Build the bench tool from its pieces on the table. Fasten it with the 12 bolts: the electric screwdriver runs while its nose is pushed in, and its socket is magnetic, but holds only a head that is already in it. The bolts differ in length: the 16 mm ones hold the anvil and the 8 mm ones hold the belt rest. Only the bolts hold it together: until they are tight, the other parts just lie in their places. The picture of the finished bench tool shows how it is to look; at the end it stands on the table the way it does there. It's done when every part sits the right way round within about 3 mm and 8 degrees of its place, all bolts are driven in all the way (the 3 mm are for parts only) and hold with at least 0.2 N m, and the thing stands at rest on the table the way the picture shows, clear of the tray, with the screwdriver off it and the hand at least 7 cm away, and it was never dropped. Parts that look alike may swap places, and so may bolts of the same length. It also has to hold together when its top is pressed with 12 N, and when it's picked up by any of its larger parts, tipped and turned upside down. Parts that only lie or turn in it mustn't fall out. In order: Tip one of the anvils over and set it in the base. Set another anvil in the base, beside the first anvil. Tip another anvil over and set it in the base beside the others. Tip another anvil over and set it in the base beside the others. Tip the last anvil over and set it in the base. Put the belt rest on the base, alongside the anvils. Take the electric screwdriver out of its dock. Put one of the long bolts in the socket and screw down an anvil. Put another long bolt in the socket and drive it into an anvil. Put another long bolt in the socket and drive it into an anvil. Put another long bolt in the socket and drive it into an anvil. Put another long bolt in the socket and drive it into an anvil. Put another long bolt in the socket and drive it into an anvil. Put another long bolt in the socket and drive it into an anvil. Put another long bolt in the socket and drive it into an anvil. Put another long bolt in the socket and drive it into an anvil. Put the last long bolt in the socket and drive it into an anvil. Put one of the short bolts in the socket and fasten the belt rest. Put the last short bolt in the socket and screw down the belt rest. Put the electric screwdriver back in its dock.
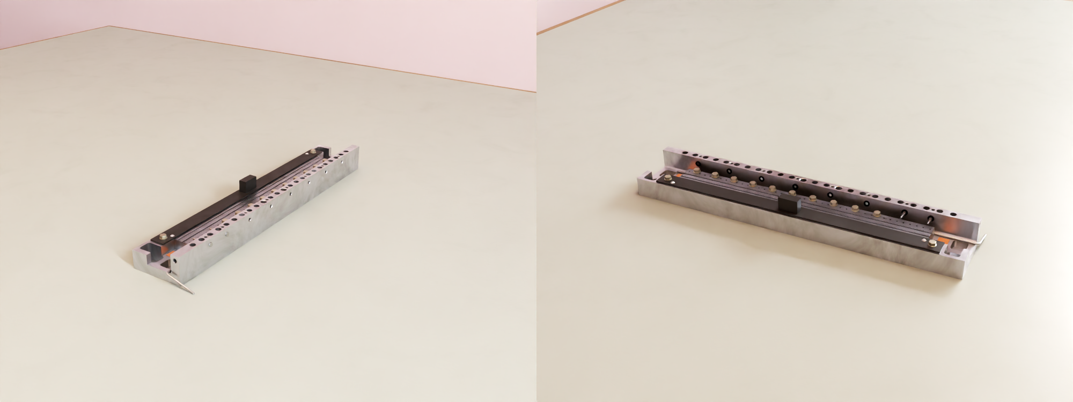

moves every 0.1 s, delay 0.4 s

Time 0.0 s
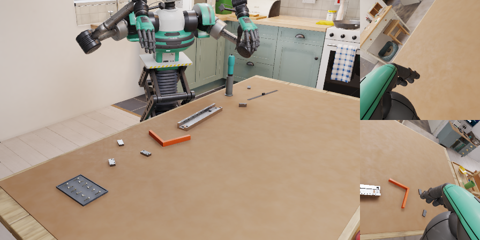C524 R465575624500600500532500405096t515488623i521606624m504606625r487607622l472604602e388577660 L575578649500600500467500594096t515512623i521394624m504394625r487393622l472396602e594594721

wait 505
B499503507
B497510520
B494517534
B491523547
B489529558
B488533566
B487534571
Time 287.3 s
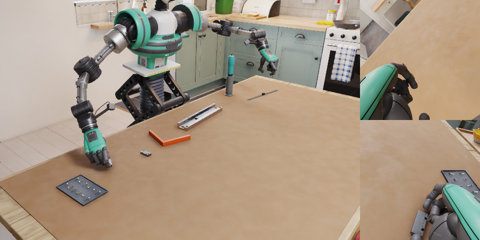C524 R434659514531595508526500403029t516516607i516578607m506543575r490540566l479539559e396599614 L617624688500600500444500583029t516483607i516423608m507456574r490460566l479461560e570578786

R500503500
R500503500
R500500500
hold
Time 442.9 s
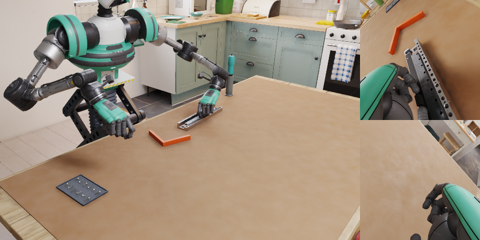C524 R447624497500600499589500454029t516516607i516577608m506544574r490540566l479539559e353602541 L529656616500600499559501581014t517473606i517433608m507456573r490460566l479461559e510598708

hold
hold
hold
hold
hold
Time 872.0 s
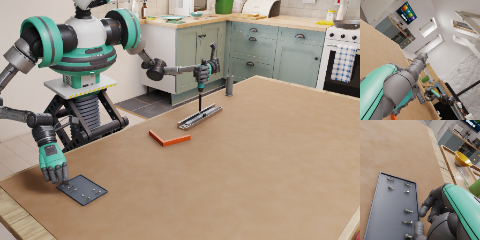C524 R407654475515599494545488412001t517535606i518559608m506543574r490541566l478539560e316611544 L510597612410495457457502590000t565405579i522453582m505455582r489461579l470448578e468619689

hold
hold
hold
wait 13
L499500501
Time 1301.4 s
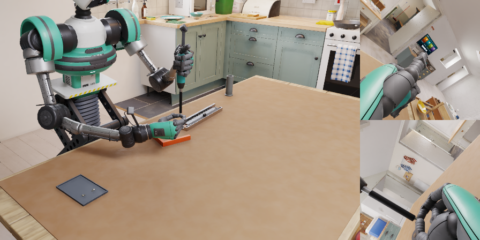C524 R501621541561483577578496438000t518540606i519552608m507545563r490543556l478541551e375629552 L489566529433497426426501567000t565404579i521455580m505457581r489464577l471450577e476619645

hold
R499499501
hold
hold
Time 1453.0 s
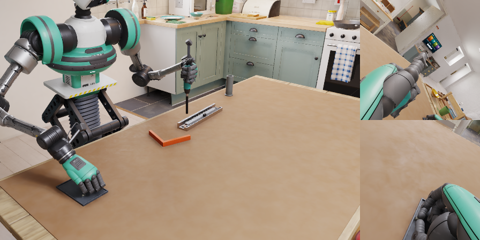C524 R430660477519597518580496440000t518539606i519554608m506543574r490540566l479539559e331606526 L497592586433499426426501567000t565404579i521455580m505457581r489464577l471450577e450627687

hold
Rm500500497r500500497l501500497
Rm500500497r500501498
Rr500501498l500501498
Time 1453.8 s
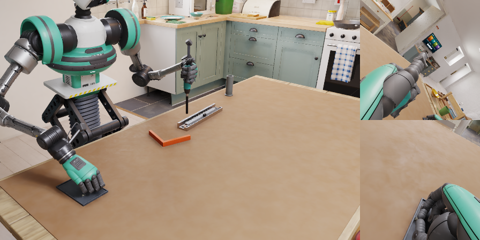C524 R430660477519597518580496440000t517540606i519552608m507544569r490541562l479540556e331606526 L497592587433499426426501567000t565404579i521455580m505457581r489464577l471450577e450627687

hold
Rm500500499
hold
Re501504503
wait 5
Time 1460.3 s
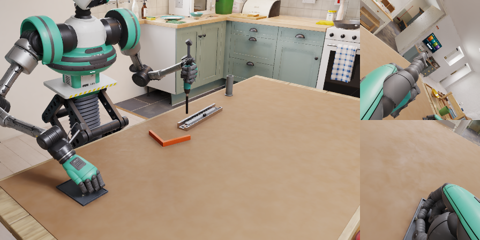C524 R430660477519596518580496440000t517540606i519552608m507544568r490541561l478540555e331607527 L497592587433499426426501567000t565404579i521455580m505457581r489464577l471450577e450627687

Rm500501498r499501498
hold
hold
hold
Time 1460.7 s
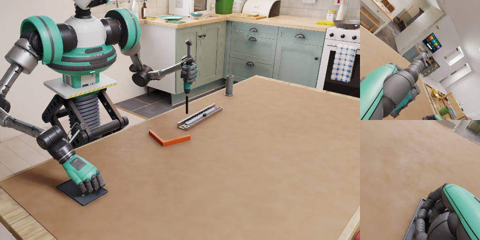C524 R430660477519596518580496440000t518540606i519552608m507544564r490542557l478542552e331607527 L497592587433499426426501567000t565404579i521455580m505457581r489464577l471450577e450627687

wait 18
R500500500
R499499499
R499497498
R499493498
R499489499
R499487500
R499488501
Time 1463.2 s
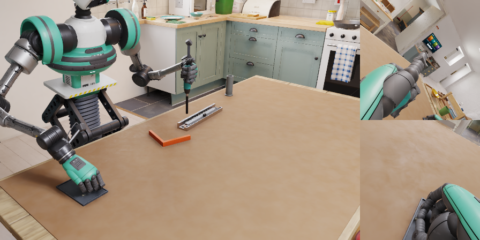C524 R430659476519597518580496440000t518540606i519552608m507545563r489543556l478542551e331607527 L497592586433499426426501567000t565404579i521455580m505457581r489464577l471450577e450627687

R500492501
hold
hold
hold
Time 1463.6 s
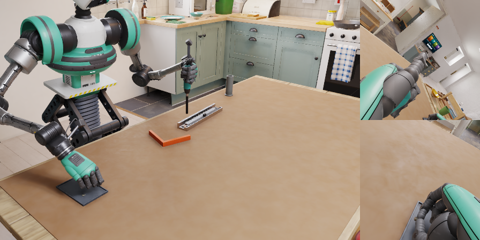C524 R430655476519597518580496440000t518540606i519552608m507545563r489543556l478542551e330605526 L497592586433499426426501567000t565404579i521455580m505457581r489464577l471450577e450627687

hold
hold
hold
hold
hold
hold
hold
hold
hold
hold
hold
hold
hold
hold
hold
hold
Rt503516490
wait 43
R499492500 L499496494500502500500
R499482501 L497491485500504500500
R504478505503500498500 L494485474501507500500
R512481510507499496500 L491479465501510500500
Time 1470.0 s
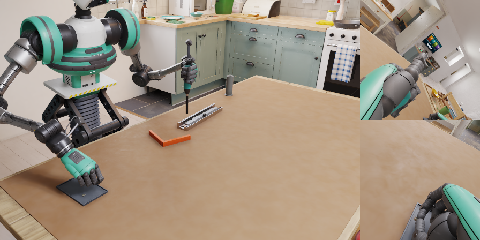C524 R430654476519596518580496440000t518540606i519552608m507545563r489543556l478542551e330605526 L497592586433499426426501567000t565404579i521455580m505457581r489464577l471450577e450627687

R518486515510499494500 L490475460500512500500
R520491517510499493500 L490474458500512500500
R520493518510499493500 L490474458500511499500
R519493518510499493500 L490474460500511499500
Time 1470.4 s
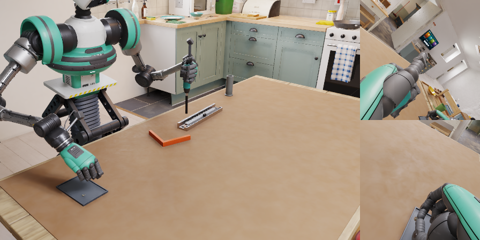C524 R432646479521595523580496440000t518540606i519552608m507545563r489543556l478542551e330604525 L494586576425498434434500575000t565404579i521455580m505457581r489464577l471450577e460626681

R518494518510499493500 L490474460501512500500
R518495517510499493500 L491475458501512500500
R519495517510499493500 L491477456500511500500
R520495517510499493500 L490478456500511500500
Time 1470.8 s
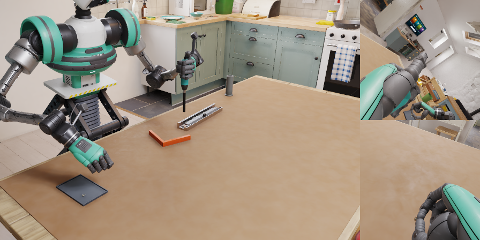C524 R440643486529589535581497441000t518540606i519552608m507545563r489543556l478542551e334607526 L490576561416498447447501584000t565404579i521455580m505457581r489464577l471450577e475621664

R520495518511499492500 L492487466500508500500
R520495518511499492500 L495500481500504499500
R520495518510499493500 L498506493500502499500
R519495519509499493500
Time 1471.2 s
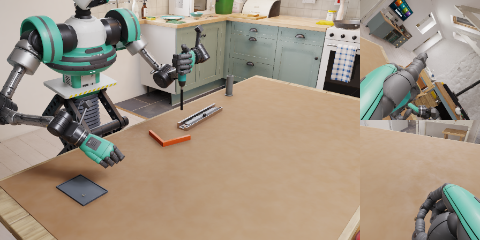C524 R449641494537579549581498442000t518540606i519552608m507545563r489543556l478542551e339612527 L486566543407497463463500593000t565404579i521455580m505457581r489464577l471450577e483612642

R518497519509499493500
R518497518510499493500
R519496517510499493500
R519496516510499493500
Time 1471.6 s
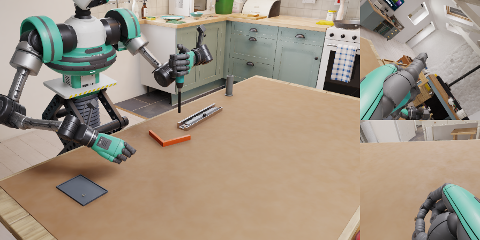C524 R458638502544566561582498443000t518540606i519552608m507545563r489543556l478542551e345616530 L484566536405497470470501595000t565404579i521455580m505457581r489464577l471450577e483610637

R519496517510499493500
R519496518510499493500
R519496518510499493500
R519496518510499493500
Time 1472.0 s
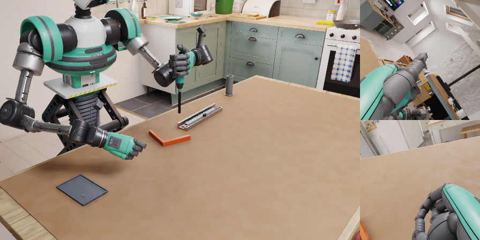C524 R467636511549549571583498444000t518540606i519552608m507545563r489543556l478542551e352621534 L484566536405497470470501595000t565404579i521455580m505457581r489464577l471450577e483610637

R519495518510499493500
R519494517510499493500
R520495517510499493500
R520496518510499493500
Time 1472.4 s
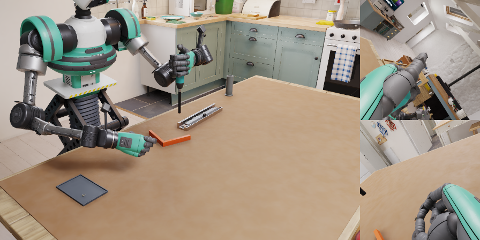C524 R475634518552535578584498445000t518540606i519552608m507545563r489543556l478542551e359624539 L484566536405497470470501595000t565404579i521455580m505457581r489464577l471450577e483610637

R520497519510499493500
R520497519510499493500e518502511
R520496519510499493500e516500507
R519496518510499493500e516499506
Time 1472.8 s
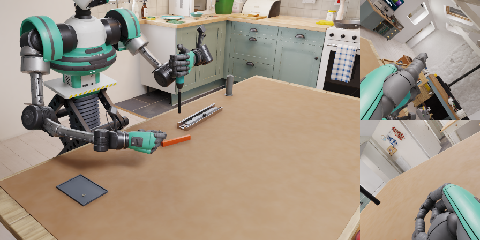C524 R485631527553515583585497447000t518540606i519552608m507545563r489543556l478542551e368627545 L484566536405497470470501595000t565404579i521455580m505457581r489464577l471450577e483610637

R519496518510499494500e516499506
R519494518509500494500
R515491514507500495500
R509486509504500497500
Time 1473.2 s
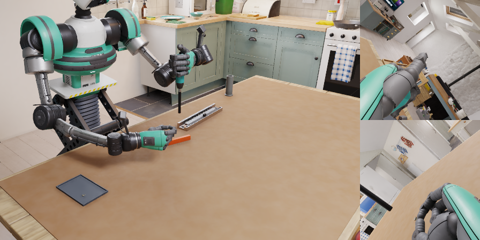C524 R493630534552498585585496448000t518540606i519552608m507545563r489543556l478542551e375627549 L484566536405497470470501595000t565404579i521455580m505457581r489464577l471450577e483610637

R503488504502500499500
R500494501
hold
hold
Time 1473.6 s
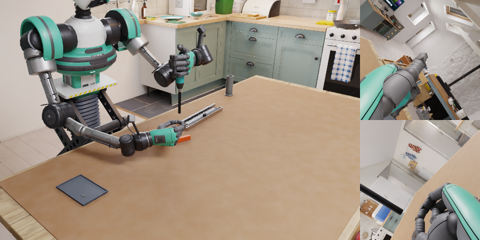C524 R500625541551483585585496448000t518540606i519552608m507545563r489543556l478542551e381627552 L484566536405497470470501595000t565404579i521455580m505457581r489464577l471450577e483610637

hold
hold
hold
hold
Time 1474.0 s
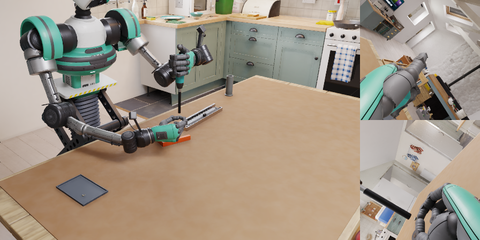C524 R500624541551483584585496448000t518540606i519552608m507545563r489543556l478542551e381627552 L484566536405497470470501595000t565404579i521455580m505457581r489464577l471450577e483610637

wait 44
Rt503516489
hold
hold
R499499500500501500500i503485490e497499497 L500499499500497499500
R499499500500503500500 L500499498500494499500
R498499501500505500500e491503501 L500500497500492500500
R498499502500507500500 L500499497500492500500
R499499501500507500500e490505505 L500499498500494499500
R499499501500506500500 L500498500500497499500
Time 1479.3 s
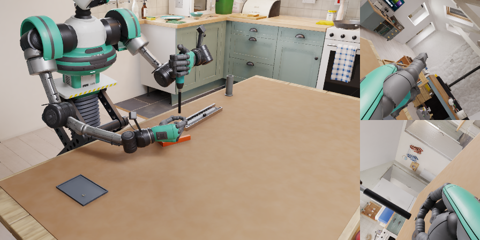C524 R500624541552483584585496447000t518540606i519552608m507545563r489543556l478542551e380627552 L485566535406497467467501594000t565404579i521455580m505457581r489464577l471450577e483611638

hold
hold
hold
hold
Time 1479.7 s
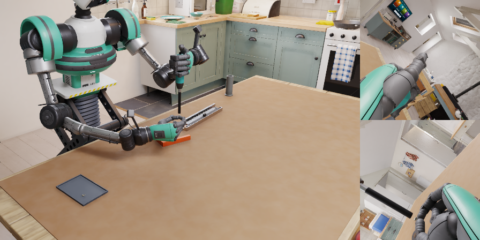C524 R500623541559483579579496439000t518540606i519552608m507545563r489543556l478542551e376629554 L485566534409497458458501591000t565404579i521455580m505457581r489464577l471450577e482613640

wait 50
R499499500
R499498499
R499497499500499500500
R499496499
R499496499500499500500
R499495499
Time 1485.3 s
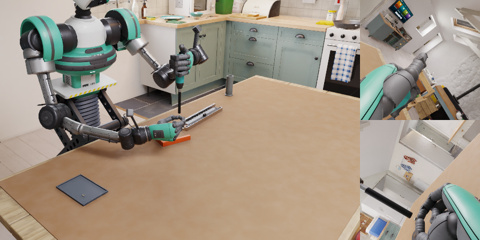C524 R500623541561483578578496438000t518540606i519552608m507545563r489543556l478542551e375629554 L485566534410497458458501591000t565404579i521455580m505457581r489464577l471450577e482613640

R500495500
hold
R501498501
R501498502 L499500500
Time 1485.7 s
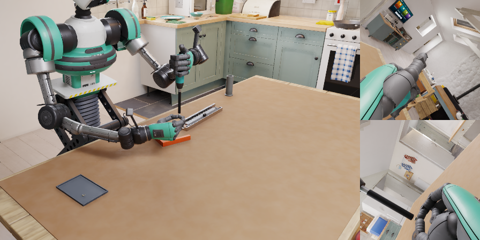C524 R499622541560483578579496439000t518540606i519552608m507545563r489543556l478542551e375629553 L485566534410497458458501591000t565404579i521455580m505457581r489464577l471450577e482613640

R500498502
R499499502
R498499500
R499499499
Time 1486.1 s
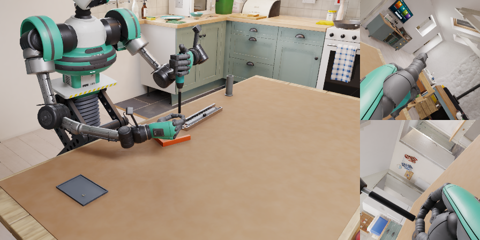C524 R500621541560483578579496439000t518540606i519552608m507545563r489543556l478542551e375629553 L485566534410497458457501591000t565404579i521455580m505457581r489464577l471450577e482612640

hold
R501498500
hold
R500497501
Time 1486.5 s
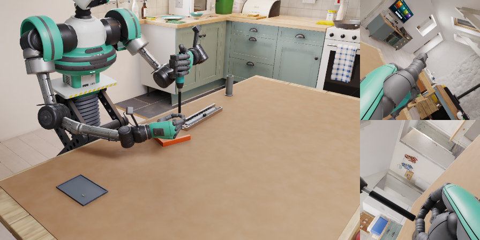C524 R499621541560483578579496439000t517540606i519552608m507545563r489543556l478542551e375629553 L485566534410497458457501591000t565404579i521455580m505457581r489464577l471450577e482612640

R500497501
R500499500t503516489 L499499500500500499500
hold
hold
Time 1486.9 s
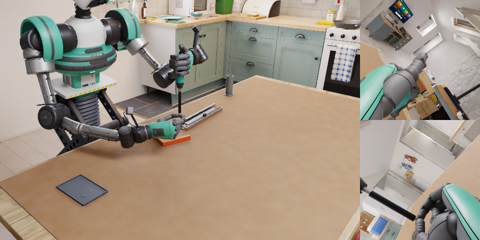C524 R500621541560483578579496439000t517540606i519552608m507545563r489543556l478542551e375629553 L485566534409497458458501591000t565404579i521455580m505457581r489464577l471450577e482612640

L500499501
R499499501
hold
hold
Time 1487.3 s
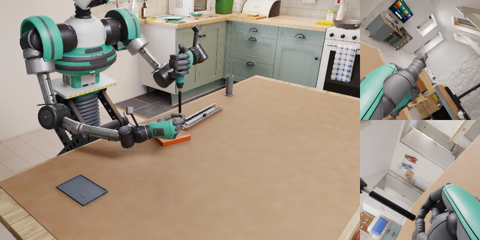C524 R500621541560483578579496439000t517540606i519552608m507545563r489543556l478542551e376629553 L485566534409498458458501591000t565404579i521455580m505457581r489464577l471450577e482612640

hold
hold
L500499500500500500500
hold
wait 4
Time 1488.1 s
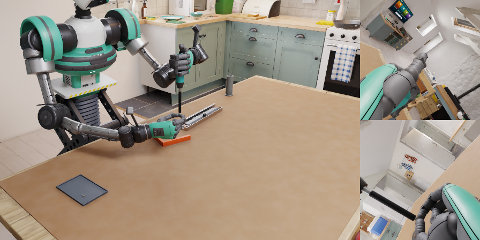C524 R500621541560483578579496439000t517540606i519552608m507545563r489543556l478542551e375629553 L485566534410498457457501590000t565404579i521455580m505457581r489464577l471450577e482612640

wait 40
R500499500500501500500
R500499500500507500500e493503505
R499499501500513500500e487506509
R498499502500516500500
R499499501500515500500
R500498501500509499500
R500499501500501499500
R500499500500492500500
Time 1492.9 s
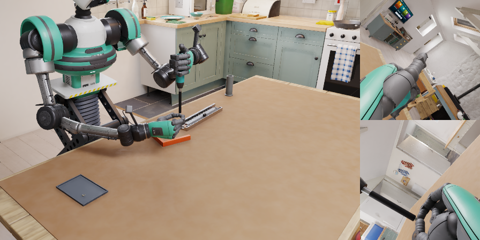C524 R500621541571483568568496427000t517540606i519552608m507545563r489543556l478542551e371631557 L485566534409498458458501591000t565404579i521455580m505457581r489464577l471450577e482612640

R500500500500485500500 L499500500
R501500500500481500500e512489472
R501499499500481500500
R500499498500482500500
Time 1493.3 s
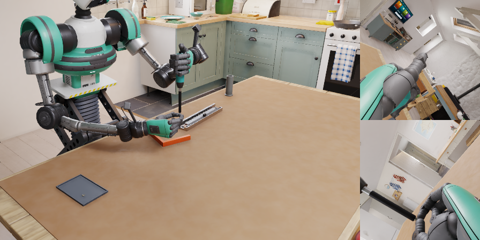C524 R500621541575483564564496424000t517540606i519552608m507545563r489543556l478542551e371631558 L485566534409498458458501591000t565404579i521455580m505457581r489464577l471450577e482612640

R500499500500482500500
R500499500499486501500
R500498499499492501500t502516489
R500498499500496500500
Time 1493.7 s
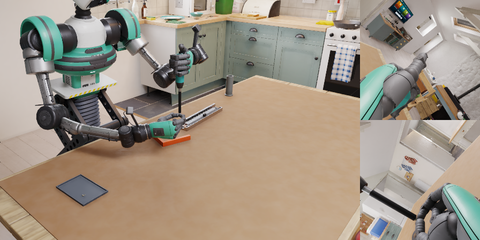C524 R500621541555482581582496443000t517540606i519552608m507545563r489543556l478542551e377626548 L485566534410498457457501590000t565404579i521455580m505457581r489464577l471450577e482612640

R500498499
hold
hold
hold
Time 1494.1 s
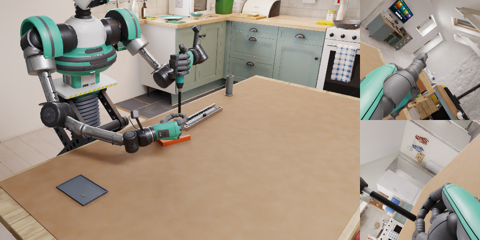C524 R499621541540482590591496459000t517540606i519552608m507545563r489543556l478542551e383623544 L485566534410497457457501590000t565404579i521455580m505457581r489464577l471450577e482612640

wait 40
Ri503485489
hold
hold
Ri503485489
hold
